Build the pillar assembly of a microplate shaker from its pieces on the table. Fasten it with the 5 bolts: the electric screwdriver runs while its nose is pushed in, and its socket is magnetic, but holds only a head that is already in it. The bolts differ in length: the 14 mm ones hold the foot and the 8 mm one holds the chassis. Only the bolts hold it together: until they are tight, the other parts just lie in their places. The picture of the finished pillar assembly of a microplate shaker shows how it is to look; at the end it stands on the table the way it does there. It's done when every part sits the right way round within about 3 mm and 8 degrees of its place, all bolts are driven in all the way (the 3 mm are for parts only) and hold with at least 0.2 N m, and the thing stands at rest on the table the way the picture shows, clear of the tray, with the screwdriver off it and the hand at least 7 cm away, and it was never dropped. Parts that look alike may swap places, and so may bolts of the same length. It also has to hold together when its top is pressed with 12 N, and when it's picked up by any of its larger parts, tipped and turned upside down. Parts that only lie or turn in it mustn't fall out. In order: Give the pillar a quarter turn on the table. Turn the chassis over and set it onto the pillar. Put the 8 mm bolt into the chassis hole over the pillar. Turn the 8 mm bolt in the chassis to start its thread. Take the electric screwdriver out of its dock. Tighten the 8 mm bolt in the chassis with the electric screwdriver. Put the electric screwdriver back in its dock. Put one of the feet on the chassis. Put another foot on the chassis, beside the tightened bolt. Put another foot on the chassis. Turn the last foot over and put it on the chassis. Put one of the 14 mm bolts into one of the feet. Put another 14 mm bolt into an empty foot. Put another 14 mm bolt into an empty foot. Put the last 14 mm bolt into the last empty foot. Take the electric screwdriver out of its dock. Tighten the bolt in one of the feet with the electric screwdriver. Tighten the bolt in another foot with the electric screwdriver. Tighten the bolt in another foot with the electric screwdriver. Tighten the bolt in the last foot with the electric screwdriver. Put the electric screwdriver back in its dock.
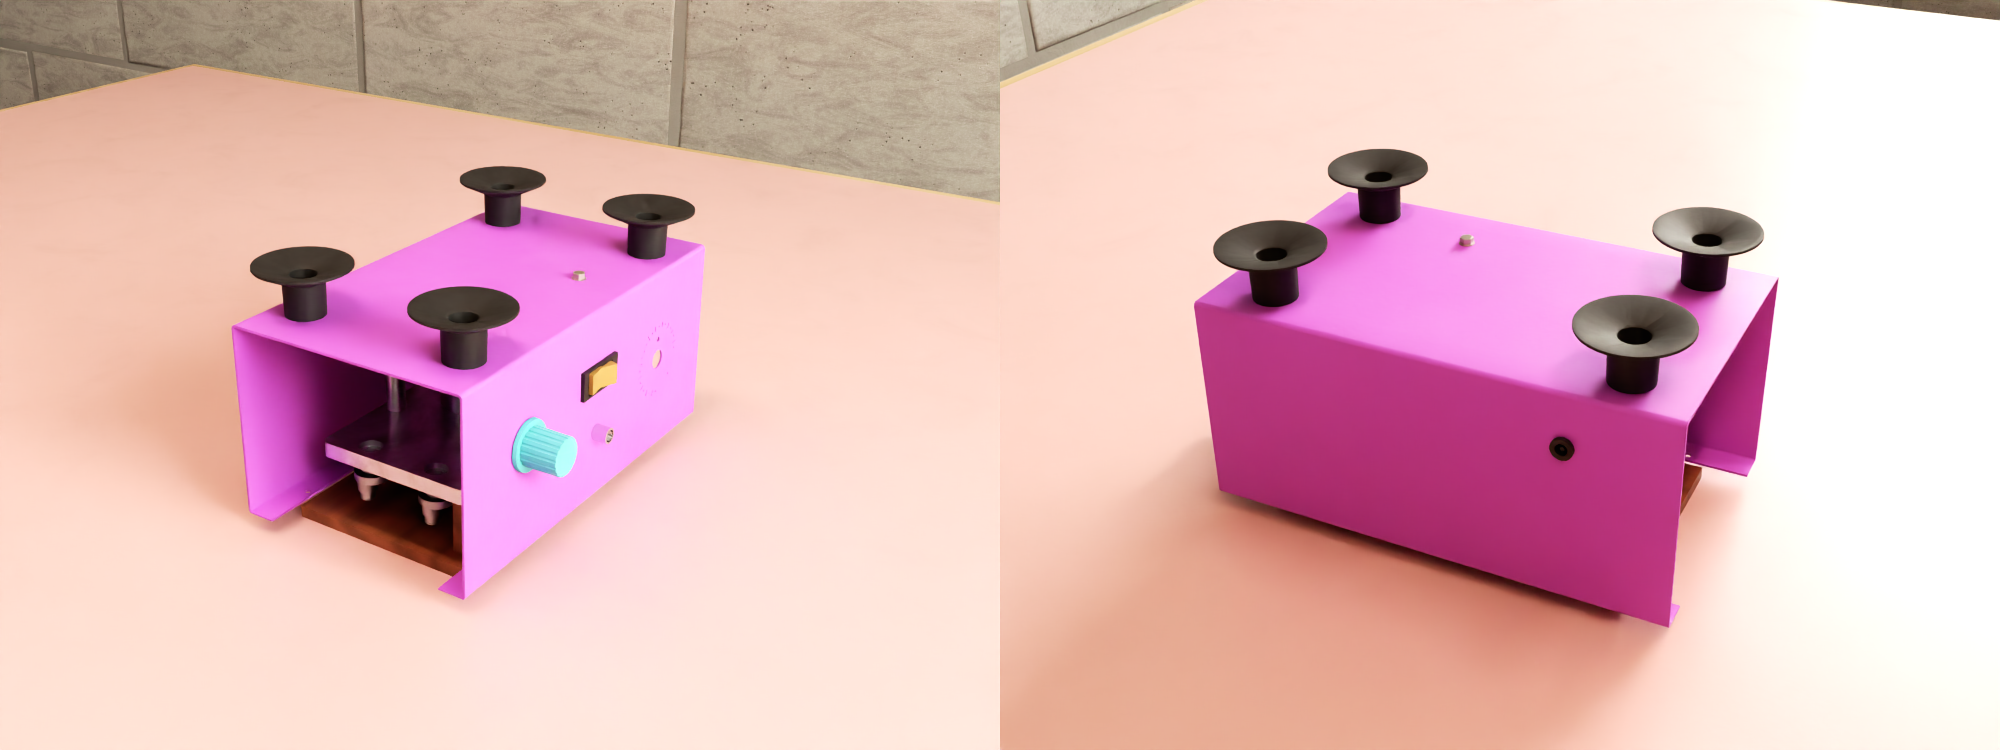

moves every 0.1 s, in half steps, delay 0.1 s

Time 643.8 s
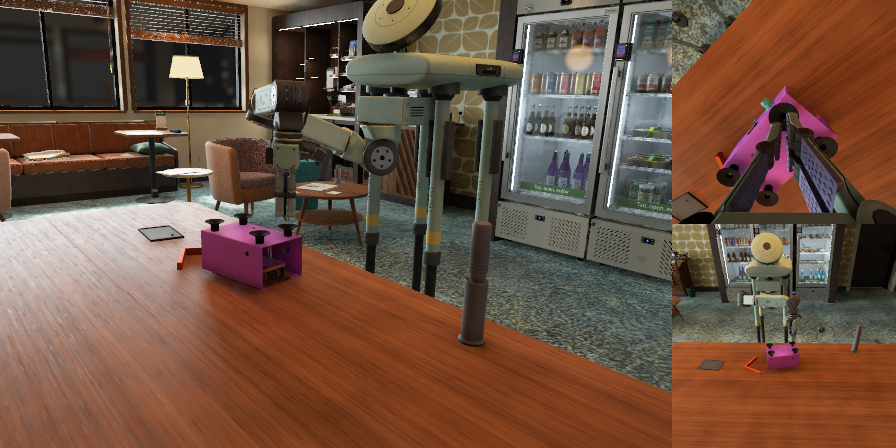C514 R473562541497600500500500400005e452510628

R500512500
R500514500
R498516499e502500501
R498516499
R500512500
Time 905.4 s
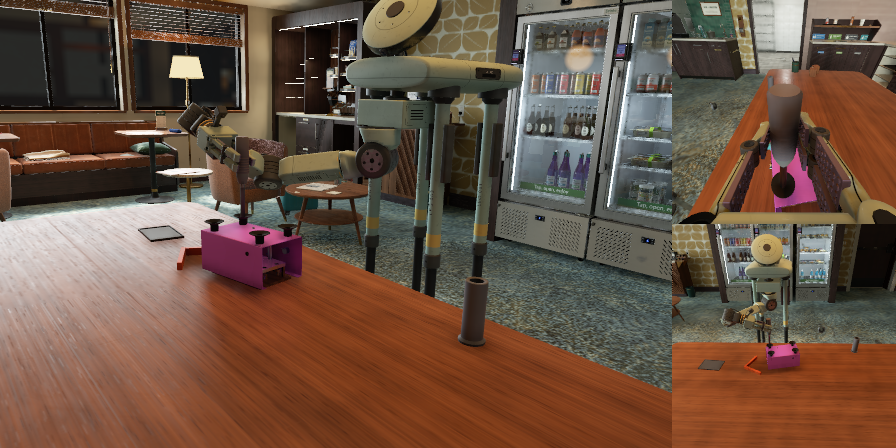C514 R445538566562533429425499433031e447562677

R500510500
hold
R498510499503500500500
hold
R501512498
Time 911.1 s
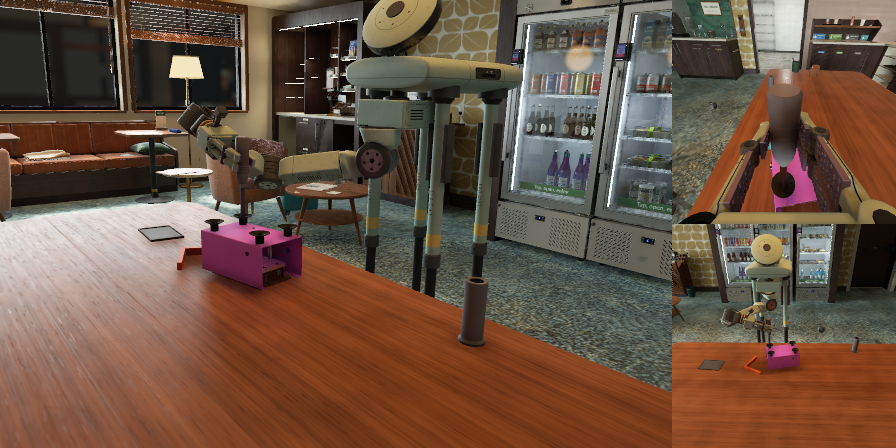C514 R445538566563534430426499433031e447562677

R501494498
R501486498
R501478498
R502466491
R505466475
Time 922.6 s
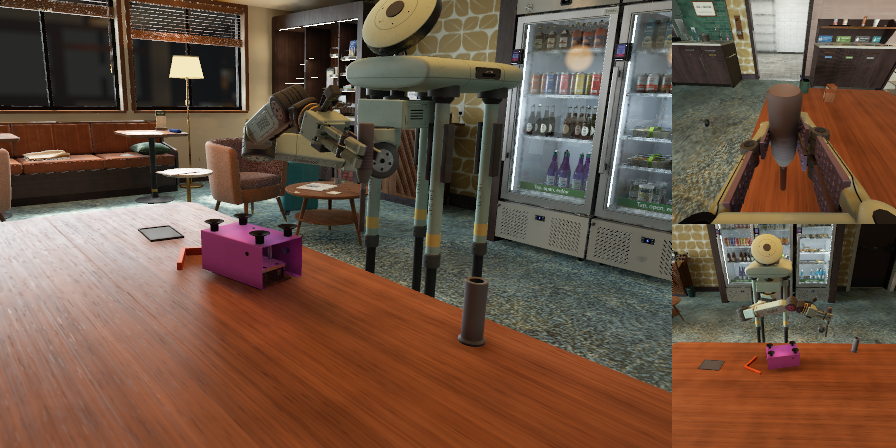C514 R516525500563534430426499433031e447532624

R585504438
R581504440
R582504439
R583506437
R582506439
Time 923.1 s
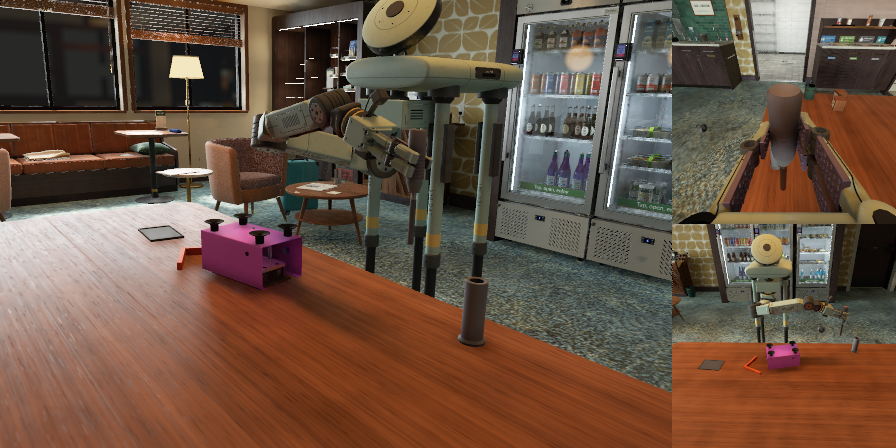C514 R538527484563534430426499433031e458525605

R578508440
R573510446
R562512453
R547510464
R532508475
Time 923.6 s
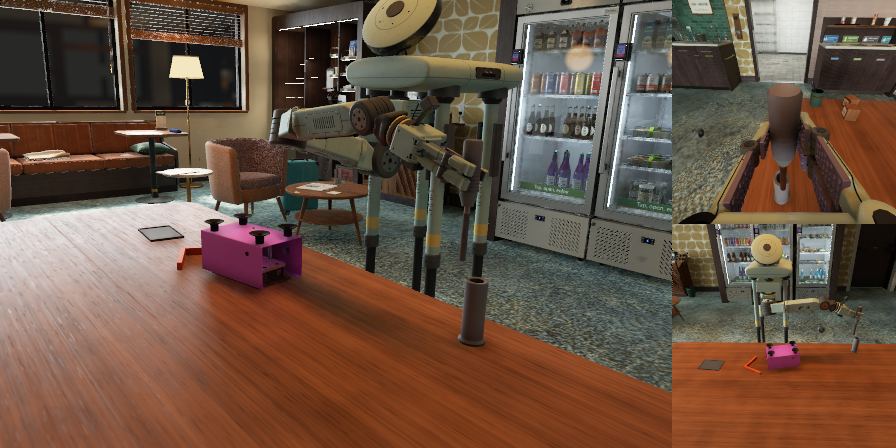C514 R558530470563534430426499433031e472521589

R515504486
hold
hold
hold
R500500500498500499500
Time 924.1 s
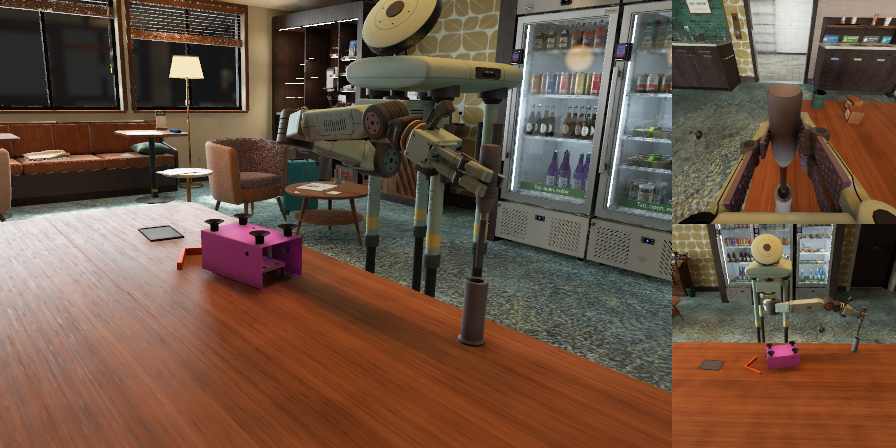C514 R563531466563534430425499433031e476521585

hold
hold
hold
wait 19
R499500502
R499506502
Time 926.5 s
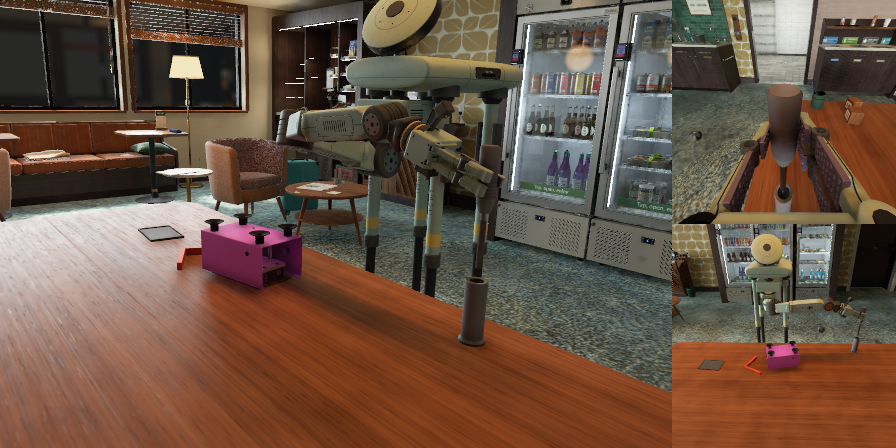C514 R563531466563533430425499433031e476521585

R498516499
R498526499
R500538500
R499548502
R499554502
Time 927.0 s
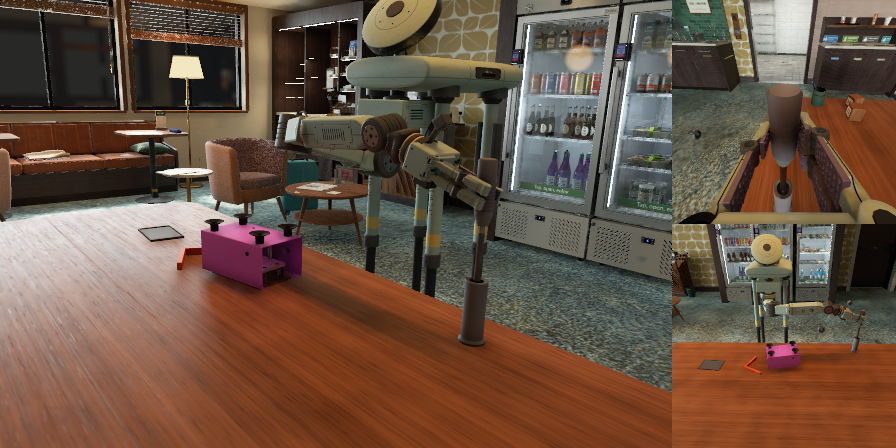C514 R562538466563533430425499433031e475524585

R499560502
R500564500
R500564500
R500556500
R502550501
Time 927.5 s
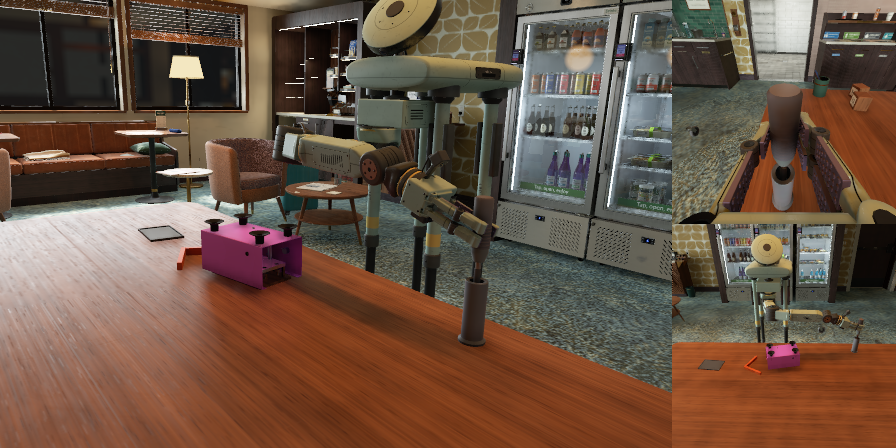C514 R562554466563533430426499433031e474530585

R502538501
R502528501
R500518500
R499514502
R499510502
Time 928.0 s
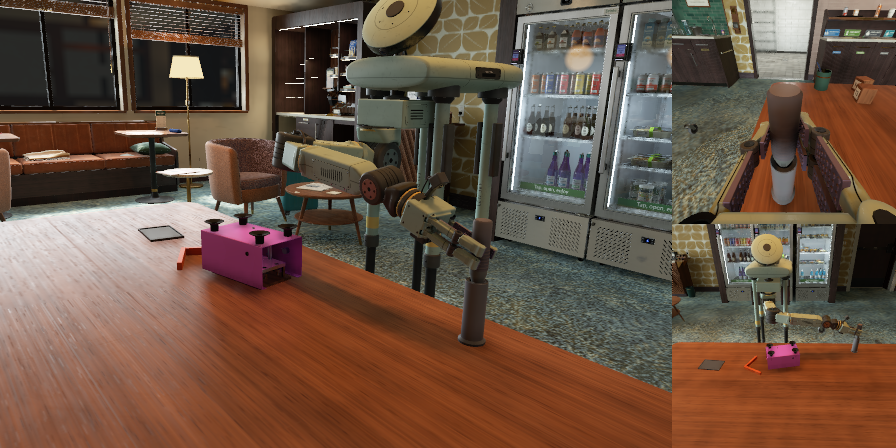C514 R562562466563533430426499433031e474534584

R500506500
R500504500
hold
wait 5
R500504500500500500531
hold
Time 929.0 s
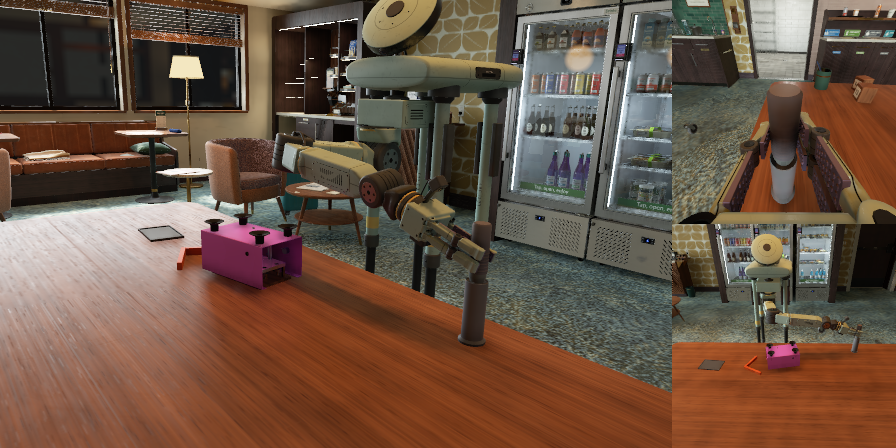C514 R562563466563533429425499433031e473535584

hold
hold
hold
hold
R497498503
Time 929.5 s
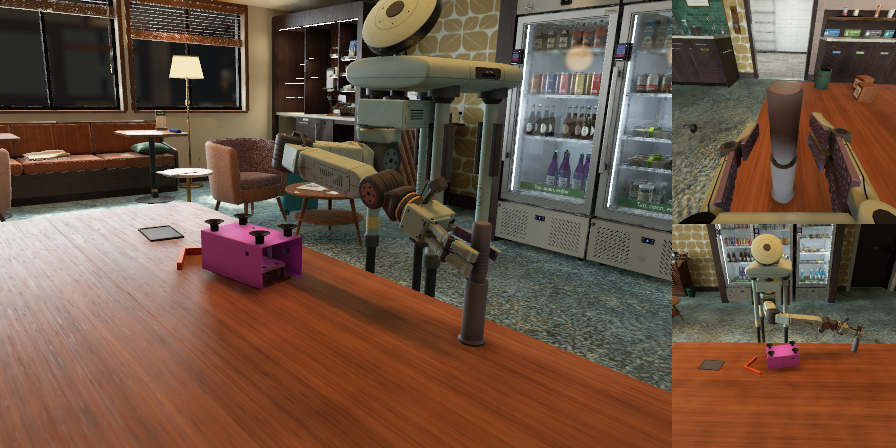C514 R562564466563533429425499433062e473536584

R492494509
R483492517
R476488524
R471484531
R470476532
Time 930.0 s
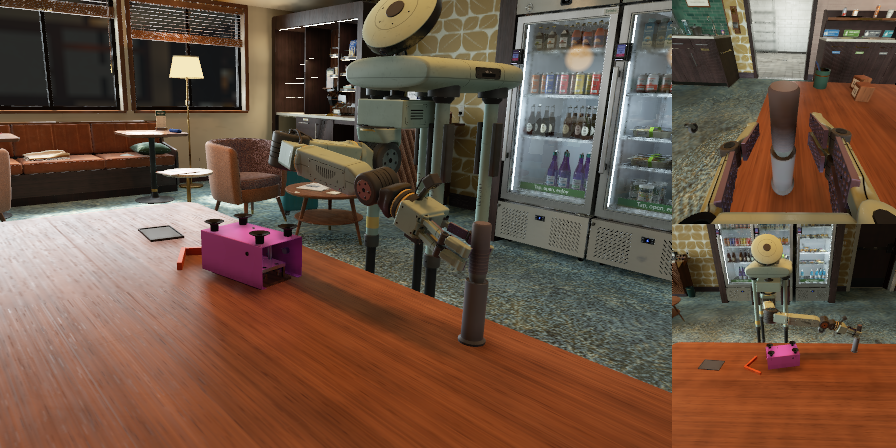C514 R559563469563533429425499433062e470534587

R472472529
R479468524
R487468518
R492472509
R497482503
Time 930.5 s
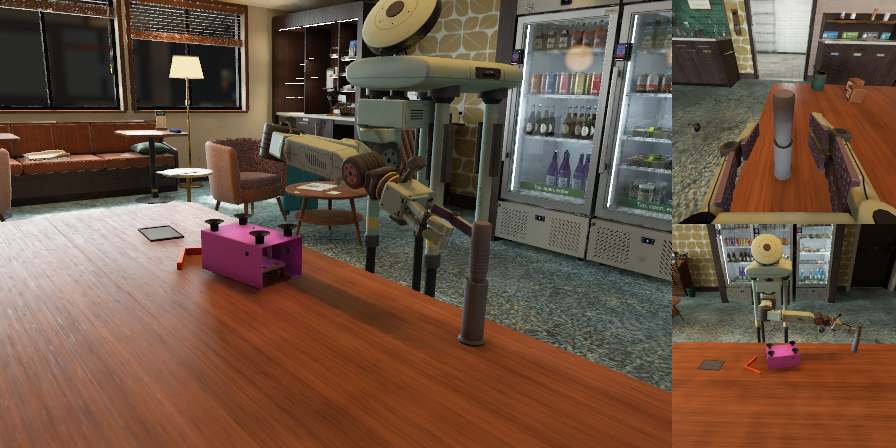C514 R553555476563533429425499434062e464530595

R500492500
hold
hold
hold
hold
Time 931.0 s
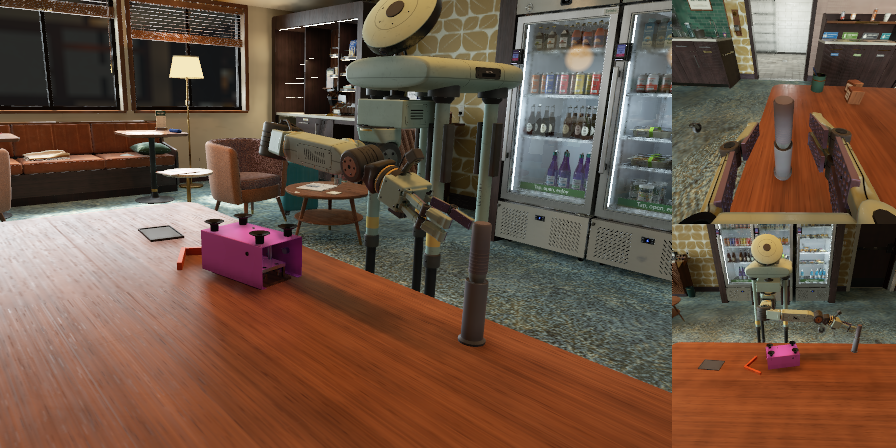C514 R553553477563533429425499433062e464529595

hold
hold
hold
hold
hold
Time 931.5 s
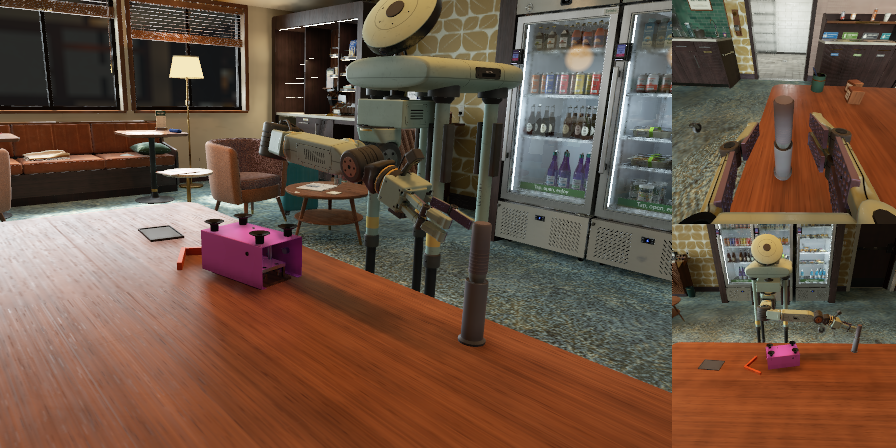C514 R553553477563533429425499433062e464529595

done
